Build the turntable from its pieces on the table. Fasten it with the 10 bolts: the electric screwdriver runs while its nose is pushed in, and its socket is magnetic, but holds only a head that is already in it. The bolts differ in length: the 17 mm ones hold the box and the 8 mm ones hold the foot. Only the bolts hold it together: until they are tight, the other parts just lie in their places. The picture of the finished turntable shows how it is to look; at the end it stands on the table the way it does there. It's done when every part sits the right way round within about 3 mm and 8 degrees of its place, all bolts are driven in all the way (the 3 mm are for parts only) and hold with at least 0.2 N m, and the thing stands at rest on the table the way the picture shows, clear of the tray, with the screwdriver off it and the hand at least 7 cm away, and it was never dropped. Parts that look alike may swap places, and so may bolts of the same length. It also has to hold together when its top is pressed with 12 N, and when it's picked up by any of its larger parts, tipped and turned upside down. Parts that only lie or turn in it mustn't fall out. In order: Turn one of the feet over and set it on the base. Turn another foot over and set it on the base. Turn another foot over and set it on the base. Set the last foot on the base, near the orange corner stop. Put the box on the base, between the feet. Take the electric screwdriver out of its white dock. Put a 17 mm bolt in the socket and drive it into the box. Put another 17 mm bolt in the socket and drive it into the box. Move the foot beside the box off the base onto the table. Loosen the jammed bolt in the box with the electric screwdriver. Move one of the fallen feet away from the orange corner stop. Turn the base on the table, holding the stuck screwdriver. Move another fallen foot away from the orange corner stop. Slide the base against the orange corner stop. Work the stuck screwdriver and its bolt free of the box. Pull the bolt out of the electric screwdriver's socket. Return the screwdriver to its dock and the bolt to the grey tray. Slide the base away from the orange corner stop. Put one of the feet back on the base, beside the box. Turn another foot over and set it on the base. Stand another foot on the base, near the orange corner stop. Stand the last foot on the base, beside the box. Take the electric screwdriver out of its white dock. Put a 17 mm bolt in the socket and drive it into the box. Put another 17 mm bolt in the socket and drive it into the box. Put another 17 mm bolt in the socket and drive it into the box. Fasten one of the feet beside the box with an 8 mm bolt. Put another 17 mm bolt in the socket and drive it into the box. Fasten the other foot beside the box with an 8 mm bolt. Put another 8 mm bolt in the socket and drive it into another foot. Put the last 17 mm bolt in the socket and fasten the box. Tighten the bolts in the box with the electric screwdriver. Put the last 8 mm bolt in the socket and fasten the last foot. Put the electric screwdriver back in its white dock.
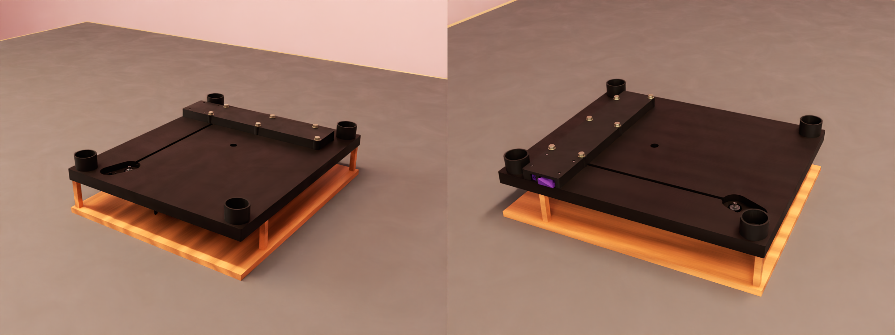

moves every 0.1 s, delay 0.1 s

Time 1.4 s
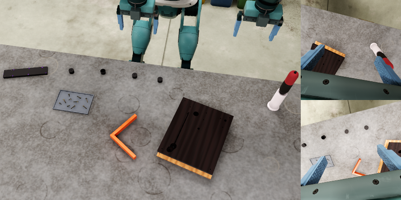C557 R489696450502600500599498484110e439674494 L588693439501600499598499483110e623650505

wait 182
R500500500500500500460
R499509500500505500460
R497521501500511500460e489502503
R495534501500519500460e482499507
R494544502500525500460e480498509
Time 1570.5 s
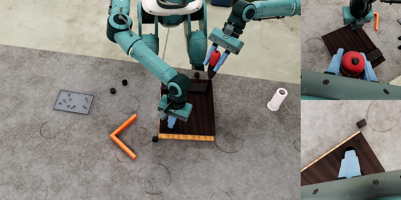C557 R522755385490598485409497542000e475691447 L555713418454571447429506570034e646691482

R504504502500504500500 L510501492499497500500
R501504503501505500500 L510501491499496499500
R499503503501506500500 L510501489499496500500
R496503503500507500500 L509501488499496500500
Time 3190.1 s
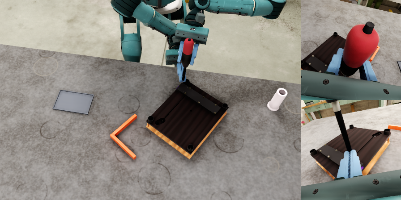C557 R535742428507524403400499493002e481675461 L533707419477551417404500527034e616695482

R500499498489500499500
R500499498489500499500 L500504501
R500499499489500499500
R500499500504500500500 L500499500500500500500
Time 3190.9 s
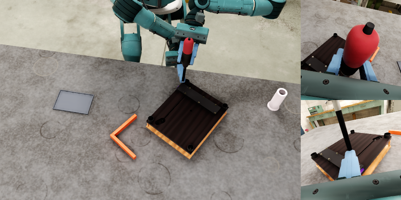C557 R534742428507514401400499493000e482679460 L532707419477550417404501527034e616695482

hold
hold
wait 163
R500499500499500500514
R500499500499500500511
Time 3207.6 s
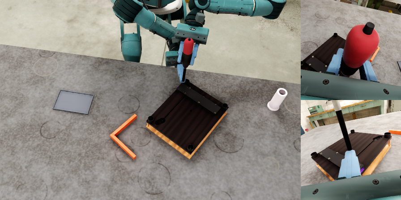C557 R535742428507514401400499493000e482679460 L533707419477550417404501527034e616695482

hold
hold
hold
hold
R499500503 L499495500
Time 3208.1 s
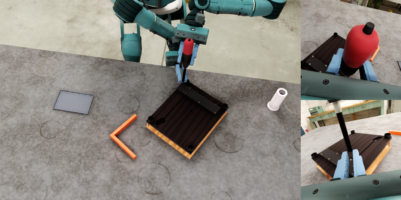C557 R535742428507514401400499493011e482679460 L533707419477551417404501527034e616695482

R498498512 L496487497500502500500
R498496519 L489484489500506500500
R498497519 L477492476500513500500
R498498514 L467503466500518500500
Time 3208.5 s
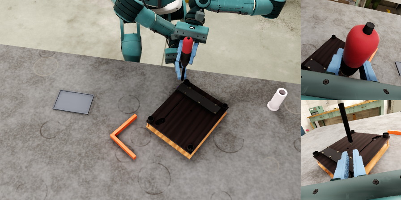C557 R534741433507514401400499493011e483679460 L529703415471551419406500534034e613693479

R499499507 L462509462500521500500
R500500503 L462509464500521500500e477504484
L462510465500521500500
L463510465500521500500
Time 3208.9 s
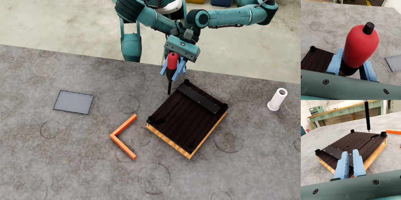C557 R534740436507514401400499493011e484678461 L512706399448552432421500561034e602696472

L466511466500519500500
L473510472500516501500
L483513484500510501500
L493515494
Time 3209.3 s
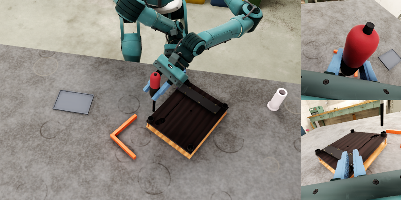C557 R533741436507514401400499493011e484679461 L498712386431552449440498580034e588699466

L498510499
L499506501
L500505501
L500506500
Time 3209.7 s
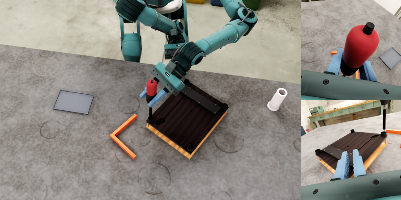C557 R534741436507514401400499493011e484679461 L497716385431551450441499580034e588702466

L500505500
L500504500
hold
hold
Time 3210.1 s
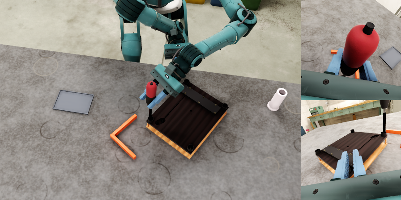C557 R534741436507514401400499493011e484679461 L497718385431552450441499580034e588703466

hold
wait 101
R496500499502499501500
R486499496506497503500
R473498494511495506500
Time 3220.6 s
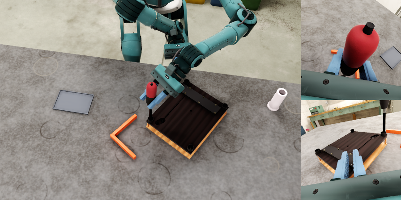C557 R532741436508516402400498491011e480676460 L497718385431552450441498580034e588703466

R461498492517493509500
R454498491520492510500e431460500
R451497491521491510500
R451497492522491511500
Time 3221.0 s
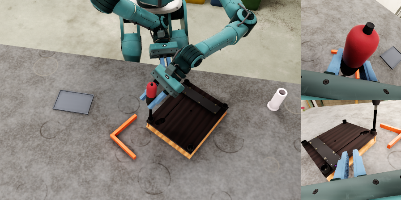C557 R514740432515542411403489479011e452660460 L497719385431552450441498580034e588703466

R452497493522491511500e414483522
R452498493522490510500e414499526
R450499492522490510500e427501531
R450498493521490511500
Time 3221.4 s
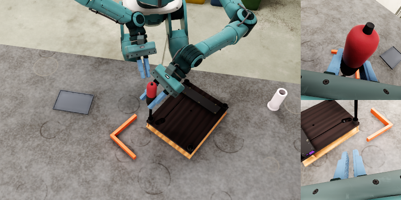C557 R495739430517568429408484463011e424656468 L497718385431552450441499580034e588703466

R452497494520491510500e465493530
R455495493519492509500e468508521
R453495494520491510500e468524513
R450496495522490511500e473531506
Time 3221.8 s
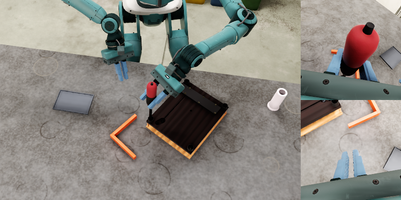C557 R474737426514588455416486447011e405656481 L497718385431552450441499580034e588703466

R451496495523489509500e482532499
R460497494521489505500e490528494
R497503491511491491500
R535510489501496478500 L500500501500501500500
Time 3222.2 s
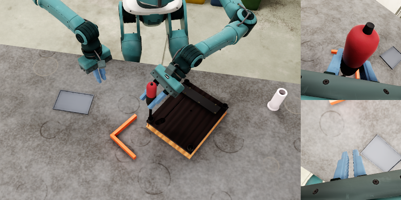C557 R454734424509599487427498432011e396670481 L497718385431552450441499580034e588703466

R553511489495500474500
R557510490492501473500 L500499500
R558509491491502473500
R558509491492502473500
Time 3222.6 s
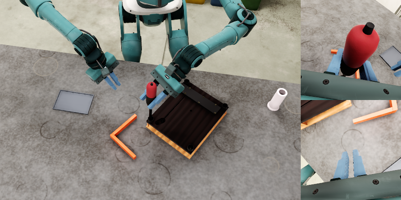C557 R476739418547586483434522429011e396681477 L497719385430552450441499581034e588703466

R558508491492502472500
R555508490491502472500
R552507491491502473500
R547506492493502476500
